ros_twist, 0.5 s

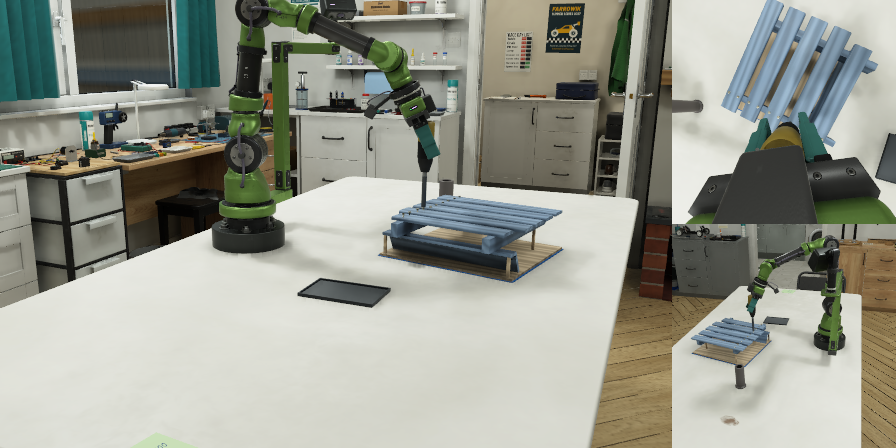R 395 137 227, 38 20 -90, 42 -91 -3, 41. Camera 847 -1303 430, -42 88 -24, 90 43 0

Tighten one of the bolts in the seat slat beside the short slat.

twist: {linear: {x: -0.001, y: 0.000, z: -0.001}, angular: {x: 0.00, y: 0.00, z: 0.00}}
gripper: {position: 0.020}
